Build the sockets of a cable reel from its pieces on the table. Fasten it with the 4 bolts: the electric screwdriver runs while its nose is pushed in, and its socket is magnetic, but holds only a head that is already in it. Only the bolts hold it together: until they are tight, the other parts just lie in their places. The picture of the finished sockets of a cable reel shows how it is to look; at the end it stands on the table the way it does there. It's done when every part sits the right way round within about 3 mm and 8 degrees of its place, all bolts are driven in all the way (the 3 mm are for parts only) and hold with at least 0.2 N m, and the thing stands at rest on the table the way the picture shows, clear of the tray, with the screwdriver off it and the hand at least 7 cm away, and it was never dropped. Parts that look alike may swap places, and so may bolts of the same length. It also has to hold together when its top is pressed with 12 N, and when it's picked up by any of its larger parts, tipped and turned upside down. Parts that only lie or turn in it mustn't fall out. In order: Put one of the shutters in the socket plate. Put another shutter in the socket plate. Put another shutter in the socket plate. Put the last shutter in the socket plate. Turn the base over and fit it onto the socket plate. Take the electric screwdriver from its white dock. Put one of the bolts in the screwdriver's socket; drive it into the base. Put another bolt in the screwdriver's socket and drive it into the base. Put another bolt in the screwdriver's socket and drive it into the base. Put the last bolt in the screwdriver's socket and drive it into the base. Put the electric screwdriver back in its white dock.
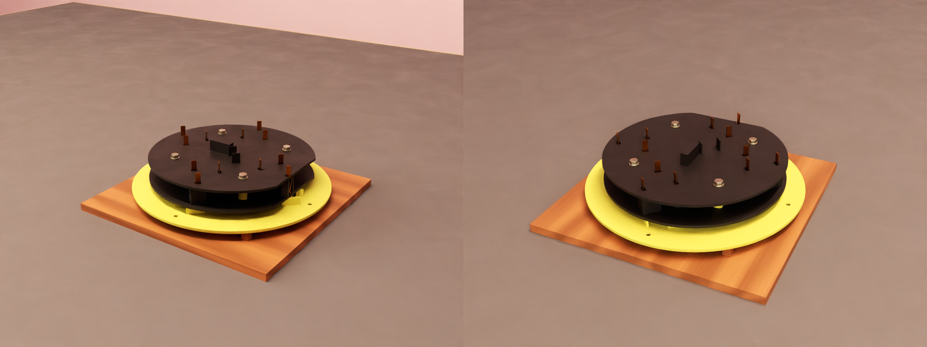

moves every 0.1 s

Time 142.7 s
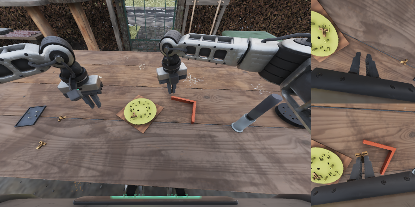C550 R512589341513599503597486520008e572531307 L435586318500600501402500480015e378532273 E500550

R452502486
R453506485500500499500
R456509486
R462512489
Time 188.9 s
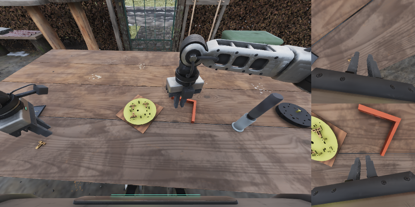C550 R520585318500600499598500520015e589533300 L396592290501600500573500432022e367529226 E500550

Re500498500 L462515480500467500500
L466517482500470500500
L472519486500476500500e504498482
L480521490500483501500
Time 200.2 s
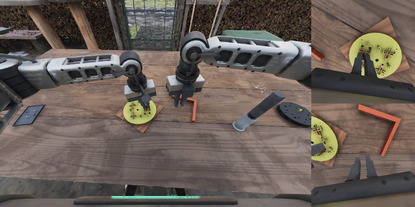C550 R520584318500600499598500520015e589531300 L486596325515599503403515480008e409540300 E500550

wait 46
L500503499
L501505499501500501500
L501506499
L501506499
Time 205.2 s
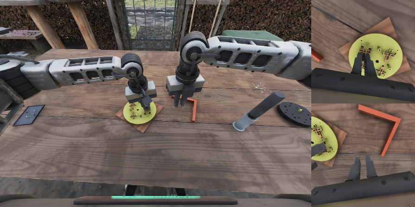C550 R520584318500600499598500520015e589531300 L486598325514599504403515480008e410541301 E500550

L500506499
L499505500
L499505500
L500505500
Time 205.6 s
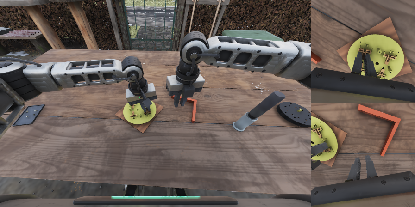C550 R520584318500600499598500520015e589531300 L486601324514599504403515480008e410542300 E500550

L500505500
L500504500
hold
L499501500
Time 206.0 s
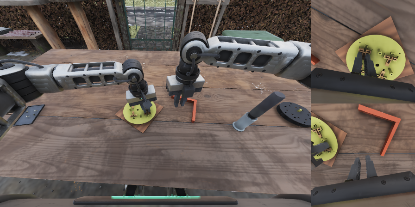C550 R520584318500600499598500520015e589531300 L486602324514599504403514480008e410543300 E500550

hold
L499500499
L499501499499500504500
L499502500498500508500
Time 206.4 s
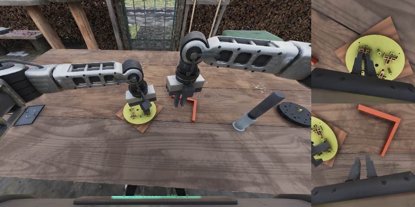C550 R520584318501600499598500520015e589531300 L486602324512599503403512480008e411542301 E500550

L499503501498500509500
L499502502499500507500
L500502502499500505500
L500502501500500503500
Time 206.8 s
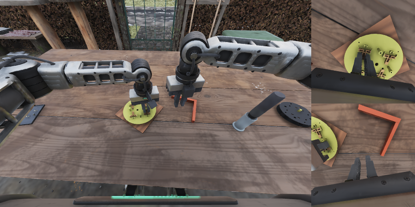C550 R520584318501600499598500520015e589531300 L485603325501600500402501479008e416541303 E500550

L500502500500500502500
hold
L500502500
hold
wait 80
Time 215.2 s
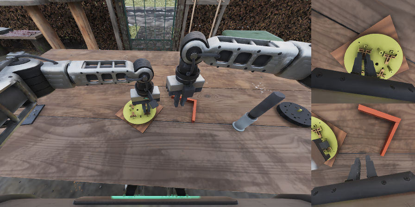C550 R520584318500600499598500520015e589531300 L485603325499600500402499479008e417541304 E500550

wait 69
L500502500500500500514
L500502500500500500507
hold
hold
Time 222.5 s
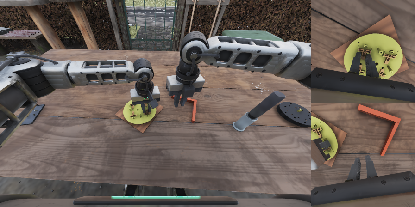C550 R520584318500600499598500520015e589531300 L485603325499600500402499479015e417541304 E500550

R503500502 L500498500
R511499507500501500500 L501488500
R522499512500502500500 L497475500
R533499516500502500500 L487466498
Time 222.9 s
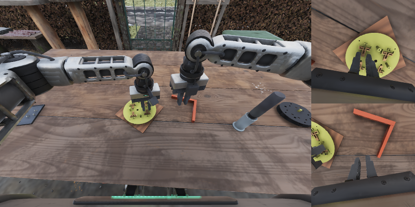C550 R525583321501600499598500518015e593531298 L485598325499600500402499479015e417538304 E500550

R540498519500503500500 L474466497
R544498521501503500500 L460473496
R546499520501503500500 L450482495
R548501518500503500500 L447488494
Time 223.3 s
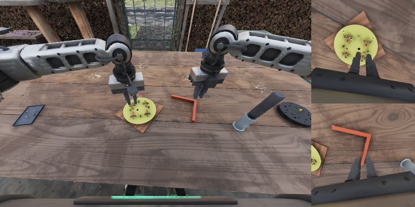C550 R544583330500600500599500514015e603531290 L468586323499600501402499479015e402532297 E500550

R550502515500503500500 L447492493e458493468
R550501511500503500500 L448495492
R550501507500504499504 L452499492
R550501504500504499500 L459502494
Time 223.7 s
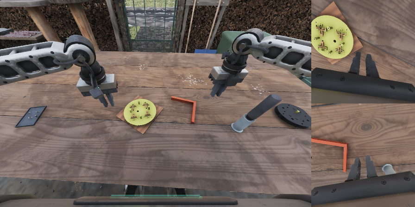C550 R566586336500600499600500509017e612532281 L446586319500600500402500479015e384533282 E500550

R550500503500503500500 L467501496
R550501502500503500500 L477501497500500500500
R550501502501503500500 L485501498
R550501501501504499500
